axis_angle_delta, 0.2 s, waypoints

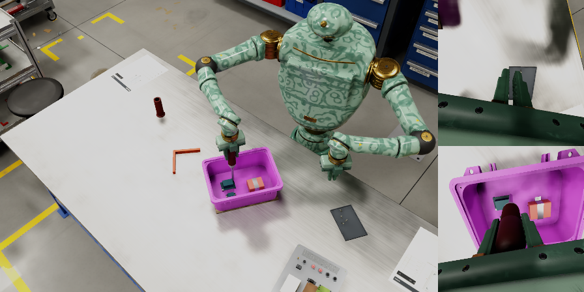R 521 -215 197, 0 1 -100, -71 71 1, 35. L 430 189 170, 0 0 -100, -50 87 0, 8. Base. Camera 1448 301 1521, -55 -34 -76, -47 88 -6

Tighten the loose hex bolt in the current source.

right position: 0.1 0.1 0.0; rotation: -0.90 -0.40 0.15 0.3; gripper: 2.2
left position: 0.0 0.0 0.0; rotation: -0.92 0.11 0.36 0.2; gripper: 0.9
base: 0.0 0.1 0.0
